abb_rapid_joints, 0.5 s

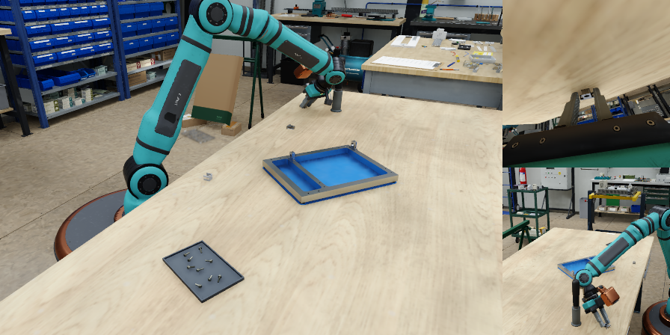R joints -43 22 97 41 75 -117, 503 609 17, -53 37 -77, -58 -82 1, 26. Base. Camera 812 -1023 518, -29 85 -44, 94 33 0
MoveAbsJ [-43.3,21.7,96.9,40.6,75.2,-117.1], vmax, fine, tool0;
g_MoveTo 26.2;
Set_base [0.0,0.0,0.0];

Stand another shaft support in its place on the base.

MoveAbsJ [-43.3,21.6,97.0,40.5,74.8,-117.2], vmax, fine, tool0;
g_MoveTo 0.2;
